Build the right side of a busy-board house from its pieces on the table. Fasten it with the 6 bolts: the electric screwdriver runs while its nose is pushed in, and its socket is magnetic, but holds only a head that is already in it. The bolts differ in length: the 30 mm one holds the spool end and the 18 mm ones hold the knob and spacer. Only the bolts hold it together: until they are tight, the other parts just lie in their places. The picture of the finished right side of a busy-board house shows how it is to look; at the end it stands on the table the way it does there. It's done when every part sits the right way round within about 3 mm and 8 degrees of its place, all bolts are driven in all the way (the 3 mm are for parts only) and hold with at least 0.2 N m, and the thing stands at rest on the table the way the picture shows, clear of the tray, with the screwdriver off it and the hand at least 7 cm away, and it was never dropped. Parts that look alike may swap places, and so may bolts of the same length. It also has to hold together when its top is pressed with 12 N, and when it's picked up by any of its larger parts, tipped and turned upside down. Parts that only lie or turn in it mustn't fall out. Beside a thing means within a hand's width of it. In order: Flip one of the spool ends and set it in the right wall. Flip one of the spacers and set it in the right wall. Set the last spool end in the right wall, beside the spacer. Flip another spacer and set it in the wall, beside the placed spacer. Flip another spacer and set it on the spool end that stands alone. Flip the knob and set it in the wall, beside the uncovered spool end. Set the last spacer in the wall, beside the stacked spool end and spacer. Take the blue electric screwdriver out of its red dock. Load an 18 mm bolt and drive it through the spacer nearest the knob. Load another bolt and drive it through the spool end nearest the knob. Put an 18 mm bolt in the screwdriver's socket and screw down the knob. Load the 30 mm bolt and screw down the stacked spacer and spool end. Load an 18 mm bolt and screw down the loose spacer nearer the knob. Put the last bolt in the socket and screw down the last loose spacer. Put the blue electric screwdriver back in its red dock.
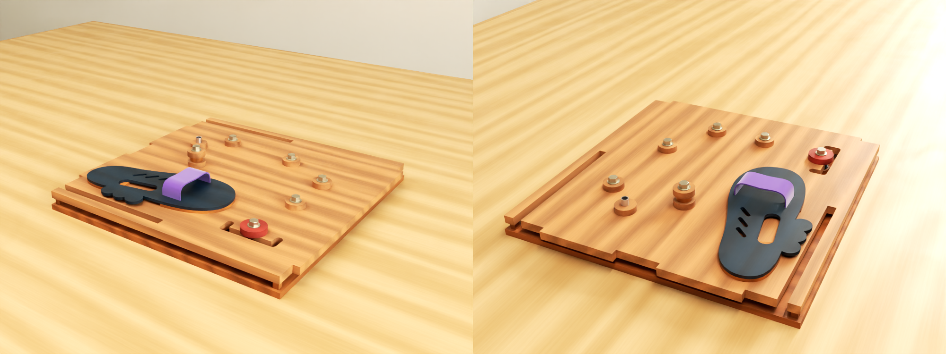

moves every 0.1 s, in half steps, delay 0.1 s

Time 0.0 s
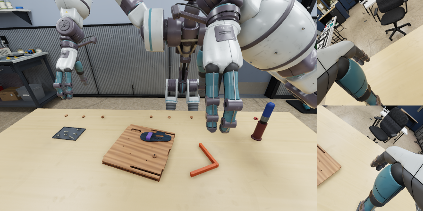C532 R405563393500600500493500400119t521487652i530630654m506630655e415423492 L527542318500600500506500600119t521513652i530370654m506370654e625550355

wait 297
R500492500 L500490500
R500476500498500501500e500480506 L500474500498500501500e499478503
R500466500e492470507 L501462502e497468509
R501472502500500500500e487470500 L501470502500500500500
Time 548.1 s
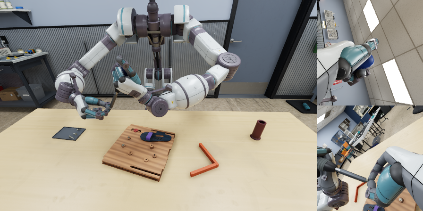C532 R445582375597523510507512401000t524549634i528567635m509556579e347576502 L458531382452428550550525583000t586383598i531458589m507459573e586557437

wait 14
R504496500
R506494498
R508492497
R508492499
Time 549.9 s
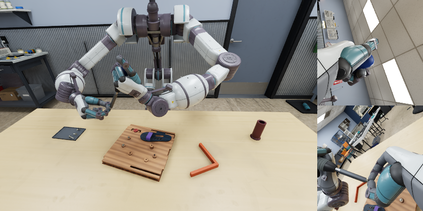C532 R445581375597523510507512401000t524549634i528567635m509556579e347576501 L458530382452428550550525583000t586383598i531458589m507459573e587556437

R508492499
R508490499
R508490499
hold
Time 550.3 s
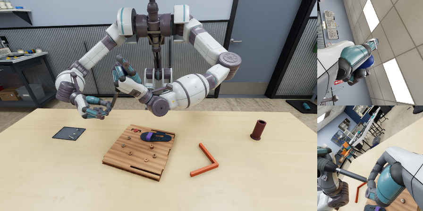C532 R446580374597523510507512401000t524549634i528566635m509556579e347575500 L458530382451429550550525583000t586383598i531458589m507459573e587556437

hold
hold
R502496500
R500496500
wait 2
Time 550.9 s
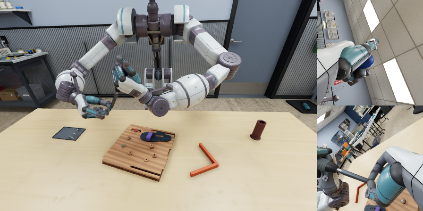C532 R446581374597523510507512401000t524549634i528566635m509556579e347575501 L458530382452428550550525583000t586383598i531458589m507459573e587556437

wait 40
R500498502i504483486
R498500502
R496500502
R498502502t501507497i502489492
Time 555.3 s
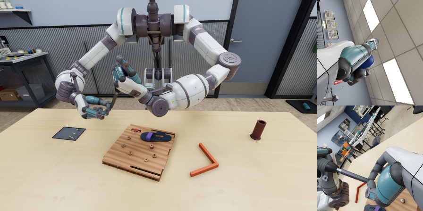C532 R445581375597523510507512401000t524549634i528566635m509556579e347576501 L458531383452428550550525583000t586383598i531458589m507459573e587557437

Rt500502499i500497498
R500500500t500499500i500501500
hold
Rt500499500i500501500
Rt500498500i500502500
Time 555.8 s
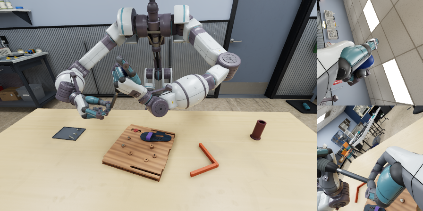C532 R445581375597523510507512401000t524548634i528568635m509556579e347576501 L458531382452428550550525583000t586383598i531458589m507459573e586557437

Rt500496500i499505500
Rt500493500i499509500m500499505
Rt500491500i499511500m500500507
Ri499507500m500500507
Rt500497499i500502500m500500507
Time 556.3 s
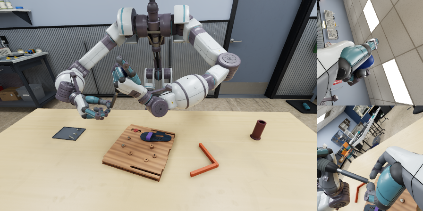C532 R445581375597523510507512401007t524539634i526578635m509555584e347576501 L458531382453427550550525583000t586383598i531458589m507459573e586557437

Rm500500506
R494500500m500499505
R478502500
R464506499498498502500t500503500i500498500m500500502e490494507
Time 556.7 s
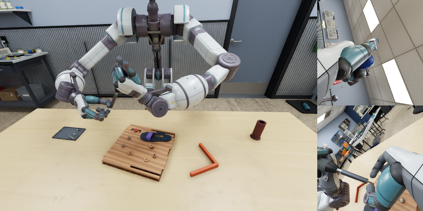C532 R444581375597523510507512401008t524538633i526579635m509554592e347576502 L458531382453427550550525583000t586383598i531458589m507459573e586557437

R454512499495496508500t500501500i500499500
R456516499491492517500t500504499i500496498m500500499 L498504504500500498500
R472520500490488523500t501509497i501491496m500499496 L499518512502496494500
R490522503488486527500t502514494i503487494 L500540522503492488500
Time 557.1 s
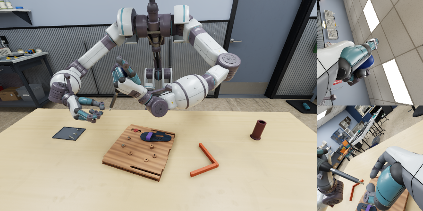C532 R435584375594532513511508401003t524541632i527576634m509554592e345573502 L457532383452428550550524583000t586383598i531458589m507459573e588558438

R498524504486486529500t501512495i502489495m500500496 L502560532505488482500
R498524504484486529500t499494503i499506504m500500499 L501574542504484476500e547520537
R496526504486486529500m500501504 L500586550506482473500
R496524504486486529500t499493504 L500588552506482471500
